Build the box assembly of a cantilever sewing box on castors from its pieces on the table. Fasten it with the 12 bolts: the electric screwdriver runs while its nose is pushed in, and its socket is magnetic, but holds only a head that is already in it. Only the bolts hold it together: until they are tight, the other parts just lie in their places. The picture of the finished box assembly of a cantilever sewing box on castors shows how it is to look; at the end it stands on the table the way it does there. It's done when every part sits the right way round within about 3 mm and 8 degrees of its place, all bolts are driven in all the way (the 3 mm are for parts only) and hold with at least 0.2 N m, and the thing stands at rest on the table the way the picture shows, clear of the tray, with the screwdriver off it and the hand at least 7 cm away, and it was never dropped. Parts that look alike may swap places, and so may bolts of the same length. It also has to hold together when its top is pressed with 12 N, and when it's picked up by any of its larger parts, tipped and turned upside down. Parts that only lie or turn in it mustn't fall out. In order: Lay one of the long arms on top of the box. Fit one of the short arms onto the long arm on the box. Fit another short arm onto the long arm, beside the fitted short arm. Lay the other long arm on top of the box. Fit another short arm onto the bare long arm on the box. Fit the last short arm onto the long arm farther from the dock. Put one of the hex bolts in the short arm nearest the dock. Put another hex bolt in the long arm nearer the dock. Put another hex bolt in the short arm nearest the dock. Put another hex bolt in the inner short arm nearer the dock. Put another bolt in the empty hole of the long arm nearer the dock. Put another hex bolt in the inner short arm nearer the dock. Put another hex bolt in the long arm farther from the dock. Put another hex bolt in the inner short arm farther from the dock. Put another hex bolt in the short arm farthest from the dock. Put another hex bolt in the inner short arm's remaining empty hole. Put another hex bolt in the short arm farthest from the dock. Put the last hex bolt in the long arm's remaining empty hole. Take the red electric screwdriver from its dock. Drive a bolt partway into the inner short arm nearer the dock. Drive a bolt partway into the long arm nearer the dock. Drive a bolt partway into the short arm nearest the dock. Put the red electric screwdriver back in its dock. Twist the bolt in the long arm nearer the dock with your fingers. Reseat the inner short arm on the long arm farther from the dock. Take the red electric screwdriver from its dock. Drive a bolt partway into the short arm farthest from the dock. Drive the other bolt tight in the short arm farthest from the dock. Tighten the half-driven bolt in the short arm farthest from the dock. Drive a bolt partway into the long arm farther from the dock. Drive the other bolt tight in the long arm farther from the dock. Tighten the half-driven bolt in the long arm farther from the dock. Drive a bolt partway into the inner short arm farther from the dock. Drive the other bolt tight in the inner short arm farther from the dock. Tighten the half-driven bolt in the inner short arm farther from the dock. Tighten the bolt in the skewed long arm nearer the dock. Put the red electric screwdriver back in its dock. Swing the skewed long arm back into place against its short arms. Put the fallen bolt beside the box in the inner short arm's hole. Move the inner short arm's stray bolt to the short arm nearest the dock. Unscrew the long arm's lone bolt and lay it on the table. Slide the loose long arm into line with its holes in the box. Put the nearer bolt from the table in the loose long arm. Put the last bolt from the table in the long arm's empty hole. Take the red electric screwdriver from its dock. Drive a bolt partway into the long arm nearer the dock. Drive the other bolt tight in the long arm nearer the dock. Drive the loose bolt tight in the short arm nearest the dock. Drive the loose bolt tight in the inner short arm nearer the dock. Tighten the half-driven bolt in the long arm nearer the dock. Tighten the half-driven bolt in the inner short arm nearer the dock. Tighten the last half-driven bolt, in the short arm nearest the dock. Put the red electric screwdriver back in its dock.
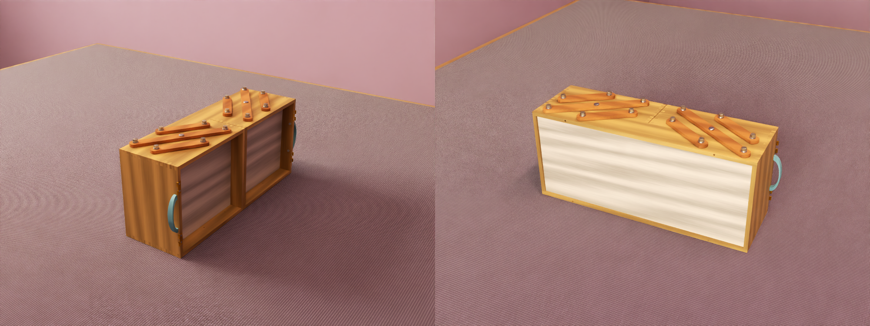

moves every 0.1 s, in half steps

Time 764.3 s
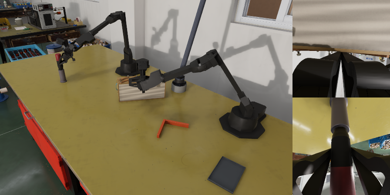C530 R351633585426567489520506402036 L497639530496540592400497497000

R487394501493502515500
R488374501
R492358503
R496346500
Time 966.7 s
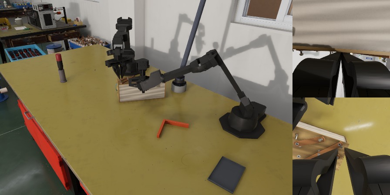C530 R464628518497600501419498441012 L497639530495540592400496497000

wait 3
R504488495
R502492496
R501498498498502499500
R501506498
R501510498
R500514496
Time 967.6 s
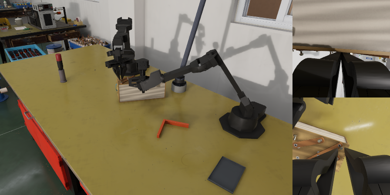C530 R464629518497600501419498441012 L497639530495540592400496497000

R500512496496500498500
R500510496
R499504497
R498500499
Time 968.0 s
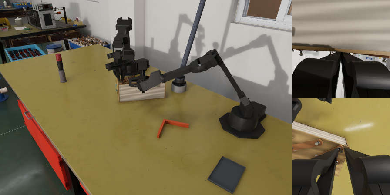C530 R464632518497600501419498441012 L497639530495540592400496497000

R498498499
hold
hold
hold
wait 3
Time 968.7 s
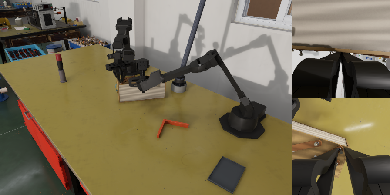C530 R464633518497600501419498441012 L497639530495540592400496497000

hold
hold
hold
hold
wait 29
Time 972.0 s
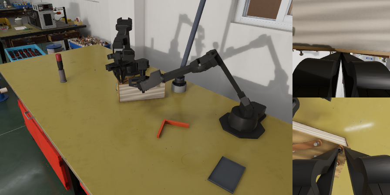C530 R464633518497600501419499441012 L497639530495540592400496497000

R498490499498500499493
hold
hold
hold
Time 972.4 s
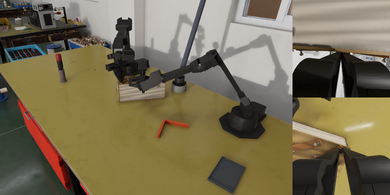C530 R464633518498600501419499441006 L497639530495540592400496497000

hold
R498490499497500501497
hold
hold
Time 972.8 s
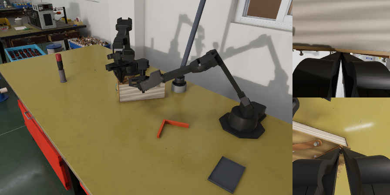C530 R464633518498600501419499441006 L497639530495540592400496497000

hold
hold
hold
R498490499498516499500
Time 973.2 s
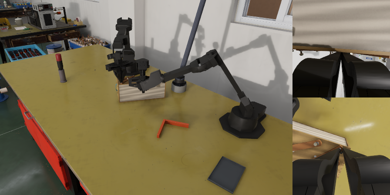C530 R464633518498600501419499441006 L497639530495540592400496497000

R498490499496538498500
R498490499496544498500
hold
R498490499497516501500
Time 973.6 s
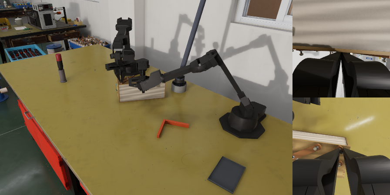C530 R464633518498600501409499458006 L497639530495540592400496497000

hold
hold
hold
hold
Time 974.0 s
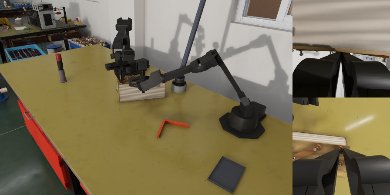C530 R464633518498600501409499459006 L497639530495540592400496497000

hold
hold
hold
hold
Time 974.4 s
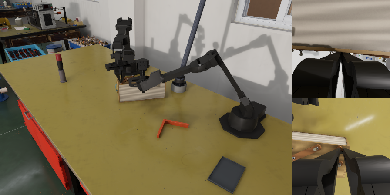C530 R464633518498600501409499459006 L497639530495540592400496497000

hold
R498488499497500501504
L503508499
hold
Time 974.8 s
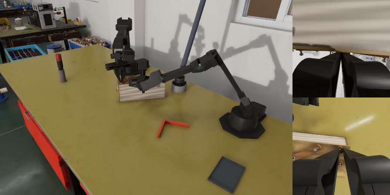C530 R464633518498600501409498459006 L497639530495540592400496497000

hold
hold
hold
hold
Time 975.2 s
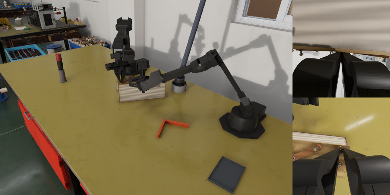C530 R464633518498600501409498459006 L497639530495540592400496497000

hold
hold
hold
hold
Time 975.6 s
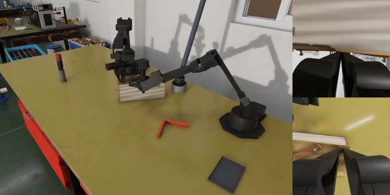C530 R464633518498600501409498459006 L497639530495540592400496497000

hold
hold
hold
hold
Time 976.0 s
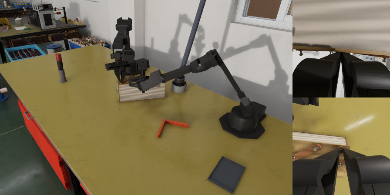C530 R464633518498600501409498459006 L497639530495540592400496497000

hold
hold
hold
hold
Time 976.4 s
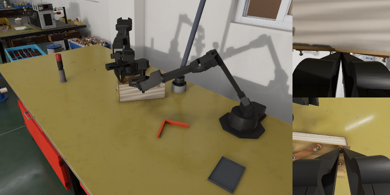C530 R464633518498600501409498459006 L497639530495540592400496497000

hold
hold
hold
hold
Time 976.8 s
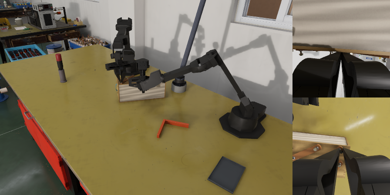C530 R464633518498600501409498459006 L497639530495540592400496497000

hold
hold
hold
hold
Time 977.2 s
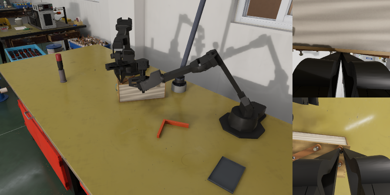C530 R464633518498600501409498459006 L497639530495540592400496497000

hold
hold
hold
hold
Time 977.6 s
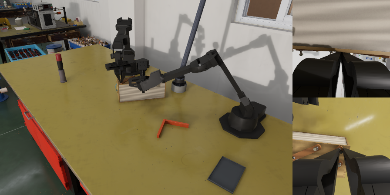C530 R464633518498600501409498459006 L497639530495540592400496497000

hold
hold
R498488499498500499490
hold
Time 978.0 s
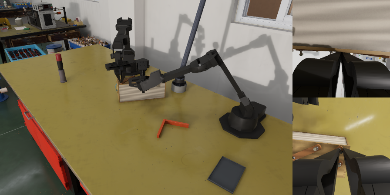C530 R464633518498600501409498459006 L497639530495540592400496497000

hold
hold
hold
hold
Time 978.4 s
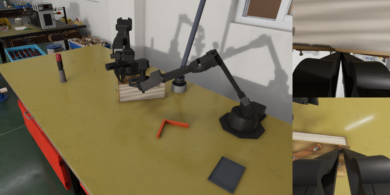C530 R464633518498600501409499459006 L497639530495540592400496497000

hold
hold
hold
hold
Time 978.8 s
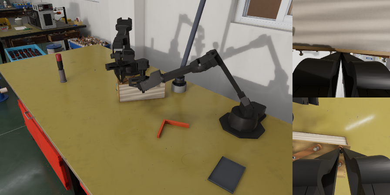C530 R464633518498600501409499459006 L497639530495540592400496497000

hold
hold
hold
hold
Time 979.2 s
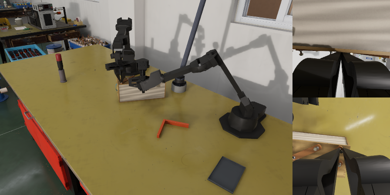C530 R464633518498600502409499459006 L497639530495540592400496497000

hold
hold
hold
hold
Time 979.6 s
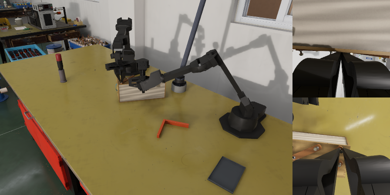C530 R464633518498600502409499459006 L497639530495540592400496497000

hold
hold
R499490497497502501500
R499490497496518500500
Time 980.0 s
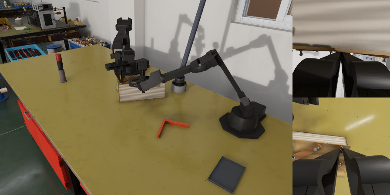C530 R464633518498600502408499460006 L497639530495540592400496497000

R499488497496532500500
R499488497496530500500
hold
hold
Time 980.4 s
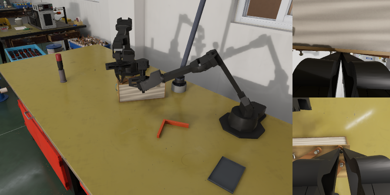C530 R464633518498600502404499473006 L497639530495540592400496497000

hold
hold
hold
hold
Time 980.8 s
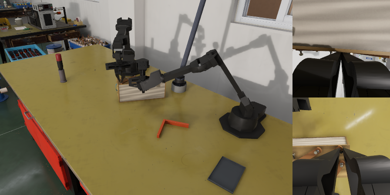C530 R464633518498600502404498473006 L497639530495540592400496497000

hold
hold
hold
hold
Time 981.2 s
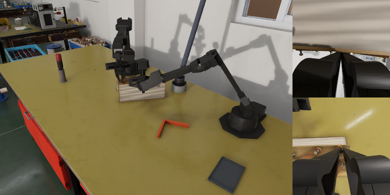C530 R464633518498600501404498473006 L497639530495540592400496497000

hold
hold
hold
hold
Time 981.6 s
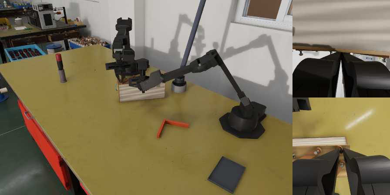C530 R464633518498600501404499473006 L497639530495540592400496497000

hold
hold
hold
hold
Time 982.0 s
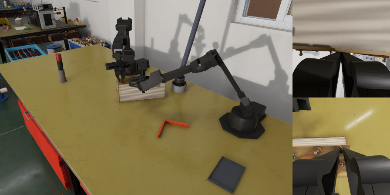C530 R464633518498600501404499473006 L497639530495540592400496497000

hold
hold
hold
R499488497
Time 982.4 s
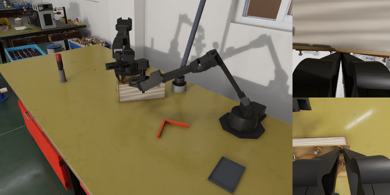C530 R464633518498600502404499473006 L497639530495540592400496497000

hold
hold
hold
hold
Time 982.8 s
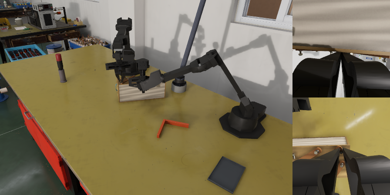C530 R464633518498600502404499473006 L497639530495540592400496497000

hold
hold
hold
hold
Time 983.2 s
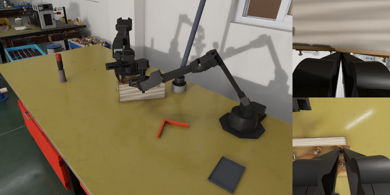C530 R464633518498600502404499473006 L497639530495540592400496497000

hold
hold
hold
hold
